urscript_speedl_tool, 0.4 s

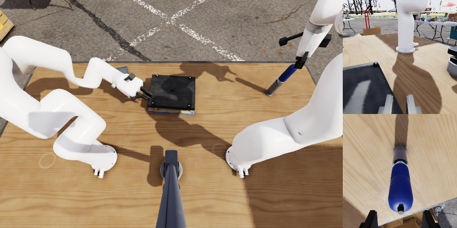R 585 525 542, 22 97 -12, 48 0 88, 52. L -125 664 444, 87 18 -47, -47 0 -88, 15. Head 0 63. Camera 788, 0 89 45, 100 0 0

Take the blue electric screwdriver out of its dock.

speedl(in_tool([0.000, 0.001, 0.008, 0.00, 0.00, 0.00]), a=5) # right
rq_move(106) # right
speedl(in_tool([0.009, -0.002, -0.006, 0.02, -0.02, -0.01]), a=5) # left
rq_move(211) # left
set_head([0.00, 0.00])
